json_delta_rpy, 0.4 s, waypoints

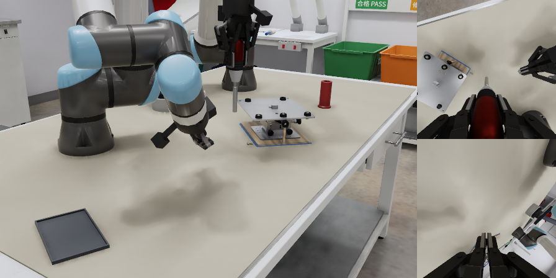R 408 -384 88, -34 67 -66, -80 17 58, 3. L 425 -237 256, -1 1 -100, -24 -97 -1, 38. Camera 962 -1166 433, -52 78 -34, 83 56 0

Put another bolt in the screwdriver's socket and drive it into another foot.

{"right": {"position": {"x": 14.0, "y": 70.5, "z": -0.1}, "rotation": {"roll": 15.1, "pitch": -18.4, "yaw": 13.2}, "grip": 0.00}, "left": {"position": {"x": 0.2, "y": 0.2, "z": 1.0}, "rotation": {"roll": -0.1, "pitch": 0.1, "yaw": 0.0}, "grip": 0.33}}
